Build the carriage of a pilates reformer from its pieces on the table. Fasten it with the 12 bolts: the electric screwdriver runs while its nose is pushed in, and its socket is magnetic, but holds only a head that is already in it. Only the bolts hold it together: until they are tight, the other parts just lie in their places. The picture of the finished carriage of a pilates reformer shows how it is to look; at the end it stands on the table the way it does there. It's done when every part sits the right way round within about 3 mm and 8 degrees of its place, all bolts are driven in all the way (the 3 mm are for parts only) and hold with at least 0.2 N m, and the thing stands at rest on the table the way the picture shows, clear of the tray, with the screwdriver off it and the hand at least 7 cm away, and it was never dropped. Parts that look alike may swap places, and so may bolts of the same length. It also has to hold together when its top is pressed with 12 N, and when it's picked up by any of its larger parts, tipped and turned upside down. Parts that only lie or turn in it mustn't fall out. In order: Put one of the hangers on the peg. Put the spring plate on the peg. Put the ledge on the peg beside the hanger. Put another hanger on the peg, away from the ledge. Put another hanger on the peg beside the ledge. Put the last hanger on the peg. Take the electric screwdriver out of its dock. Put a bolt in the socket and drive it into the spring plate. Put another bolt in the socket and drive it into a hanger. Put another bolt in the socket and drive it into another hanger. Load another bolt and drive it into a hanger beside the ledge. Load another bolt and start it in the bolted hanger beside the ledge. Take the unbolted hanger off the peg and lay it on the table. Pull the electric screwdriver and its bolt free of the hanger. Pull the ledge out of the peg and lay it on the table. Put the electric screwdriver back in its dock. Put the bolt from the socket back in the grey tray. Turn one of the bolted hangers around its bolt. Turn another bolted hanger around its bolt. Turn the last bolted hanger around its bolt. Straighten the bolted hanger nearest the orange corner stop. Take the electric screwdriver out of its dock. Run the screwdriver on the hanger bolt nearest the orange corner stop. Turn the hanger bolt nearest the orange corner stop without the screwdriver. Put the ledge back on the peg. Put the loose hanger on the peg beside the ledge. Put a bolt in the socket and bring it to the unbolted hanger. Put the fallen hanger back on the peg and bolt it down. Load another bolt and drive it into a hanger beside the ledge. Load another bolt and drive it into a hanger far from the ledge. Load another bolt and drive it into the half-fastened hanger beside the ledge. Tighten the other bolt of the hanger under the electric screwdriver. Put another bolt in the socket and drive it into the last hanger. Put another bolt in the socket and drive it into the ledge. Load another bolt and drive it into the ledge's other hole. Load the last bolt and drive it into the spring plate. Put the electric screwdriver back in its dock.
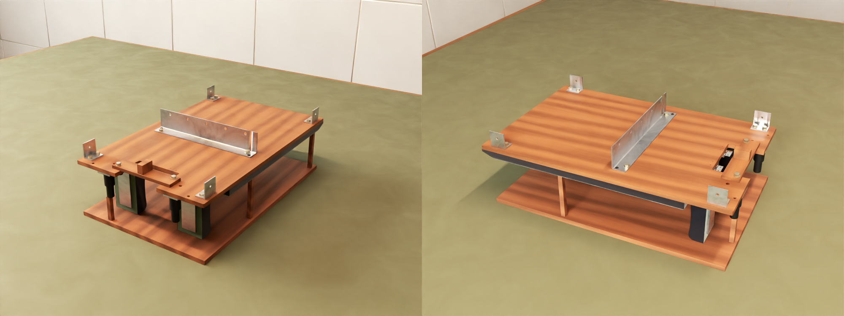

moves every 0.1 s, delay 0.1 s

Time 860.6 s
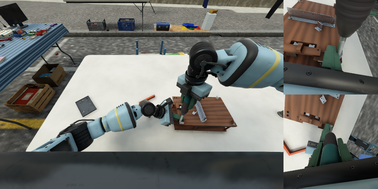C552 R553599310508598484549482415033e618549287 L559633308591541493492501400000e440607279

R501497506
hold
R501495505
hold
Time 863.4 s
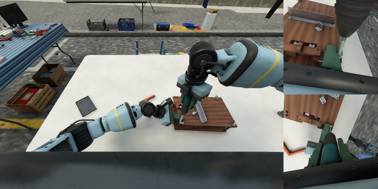C552 R553598309509598484549482415035e618549287 L559632308591541493492502400000e440607279

hold
hold
hold
hold
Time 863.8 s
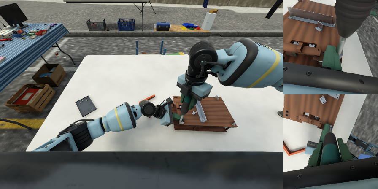C552 R553598309509598484549482415035e618549287 L559632309591541493492502400000e440607279

hold
hold
hold
hold
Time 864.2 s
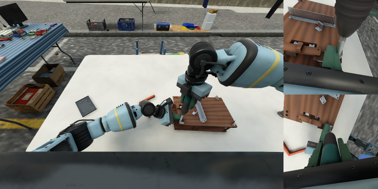C552 R553598309509598484549482415035e618549287 L559632308591541493492502400000e440607279

hold
hold
hold
hold
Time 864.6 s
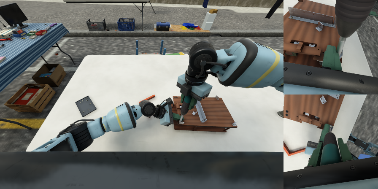C552 R553598309509598484549482415035e618549287 L559632308591541493492502400000e440607279

hold
hold
hold
hold
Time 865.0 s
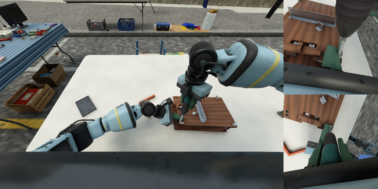C552 R553598309509598484549482415035e618549287 L559632308591541493492502400000e440607279

hold
hold
hold
hold
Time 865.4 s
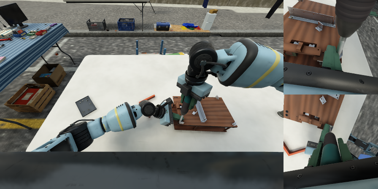C552 R553598309509598484549482415035e618549287 L559632308591541493492502400000e440607279

R502497505495500497500 L498525498
R503497502497500498500 L498523498
R504496500499501499500 L499521498
R505495499499501499500 L498518499
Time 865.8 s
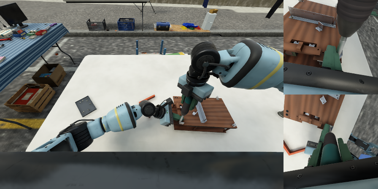C551 R552595315507599487549485414034e618545291 L557629314591542493491501400000e438603286

R505495497500500500500 L498516499
R506495495501500500500 L498515499
R507495494501500500500 L498513499
R507496493500500500500 L498511499
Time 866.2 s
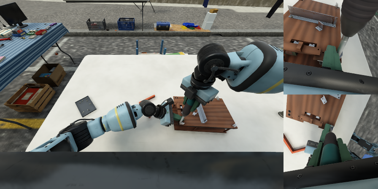C551 R554594312503600495549494413033e623545286 L557629313590544492491501400000e438603286

R506497494499500499500 L498509499
R505498494499500499500 L498507500
R505499493500500500500 L498505500
R505499492501500500500 L499503499
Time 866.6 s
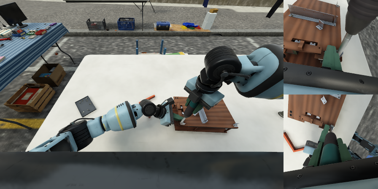C551 R555594310501600498549498413032e626545283 L557629313589545492491500400000e438602286

R505500492501500500500 L500499499
R505501494501500501500 L499494500
R503501496 L500494500
hold
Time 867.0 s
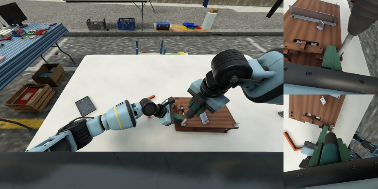C551 R556594308499600501549502413032e629546280 L557627313588547492491500400000e438601287

hold
hold
hold
hold
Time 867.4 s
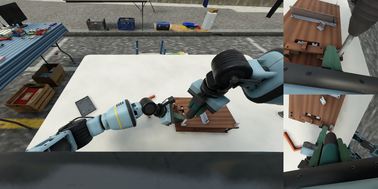C551 R556594307499600501549501413032e628546280 L557627313588547492491500400000e438601287

hold
hold
hold
hold
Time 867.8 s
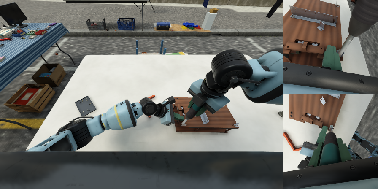C551 R556594307500600501549501413032e628546280 L557627313588547492491500400000e438601287

hold
hold
hold
R500502499
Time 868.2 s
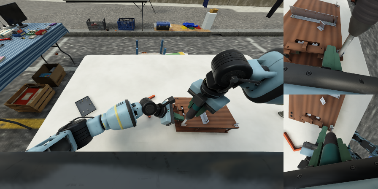C551 R556594307500600500549501413032e628546280 L557627313588547492491500400000e438601287

R500501499
L500500500
R500501500
hold
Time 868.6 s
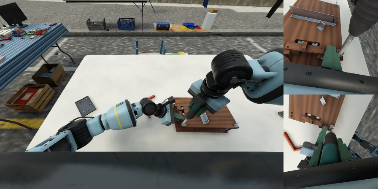C551 R556594307500600501549501413032e628546280 L557627313588547492491500400000e438601287

hold
hold
hold
hold
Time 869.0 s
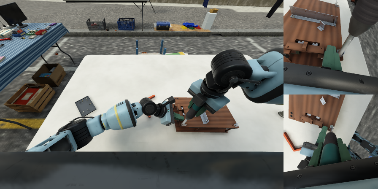C551 R556594307500600501549501413032e628546280 L557627313588547492491500400000e438601287

hold
hold
hold
hold
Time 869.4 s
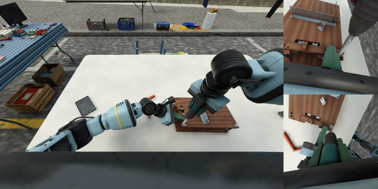C551 R556594307500600500549501413032e628546280 L557627313588547492491500400000e438601287

hold
hold
hold
hold
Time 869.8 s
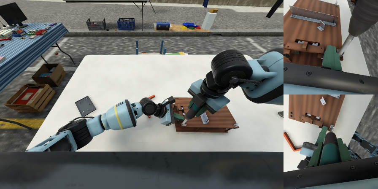C551 R556594307500600501549501413032e628546280 L557627313588547492491500400000e438601287

hold
hold
hold
hold
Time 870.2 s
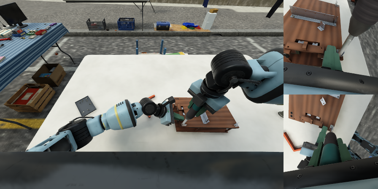C551 R556594307500600501549501413032e628546280 L557627313588547492491500400000e438601287

hold
hold
hold
hold
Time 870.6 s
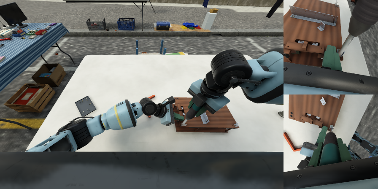C551 R556594307500600501549501413032e628546280 L557627313588547492491500400000e438601287

hold
hold
hold
hold
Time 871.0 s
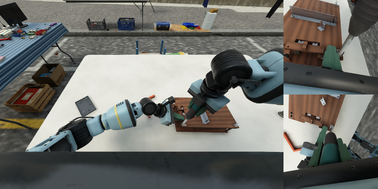C551 R556594307500600501549501413032e628546280 L557627313588547492491500400000e438601287

hold
hold
hold
hold
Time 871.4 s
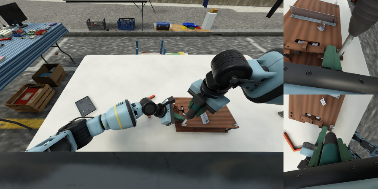C551 R556594307500600501549501413032e628546280 L557627313588547492491500400000e438601287

hold
hold
hold
hold
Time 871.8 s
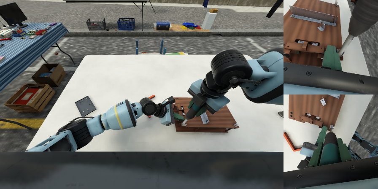C551 R556594307500600501549501413032e628546280 L557627313588547492491500400000e438601287

hold
hold
hold
hold
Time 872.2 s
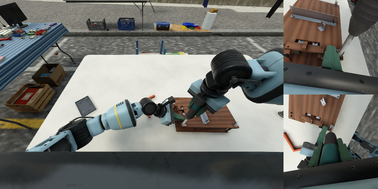C551 R557595307500600501549501413032e628546280 L557627313588547492491500400000e438601287

hold
hold
hold
hold
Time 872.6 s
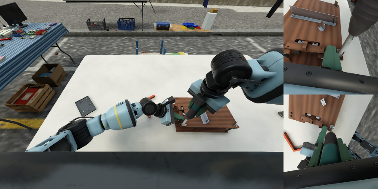C551 R557594307500600501549500413032e628546280 L557627313588547492491500400000e438601287

hold
hold
hold
hold
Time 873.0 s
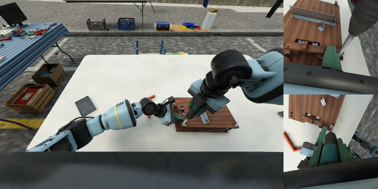C551 R557594307500600501549500413032e628546280 L557627313588547492491500400000e438601287

hold
hold
hold
hold
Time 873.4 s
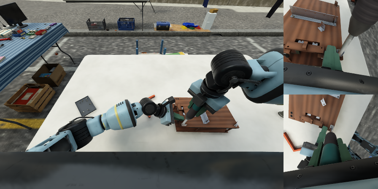C551 R557594307500600501549501413032e628546280 L557627313588547492491500400000e438601287

hold
hold
hold
hold
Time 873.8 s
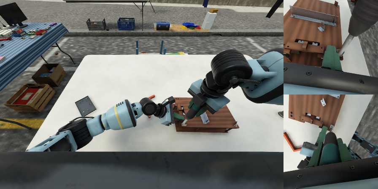C551 R557594307500600501549501413032e628546280 L557627313588547492491500400000e438601287

hold
hold
hold
hold
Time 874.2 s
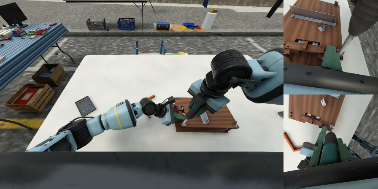C551 R556595307500600501549501413032e628546280 L557627313588547492491500400000e438601287

hold
hold
hold
hold
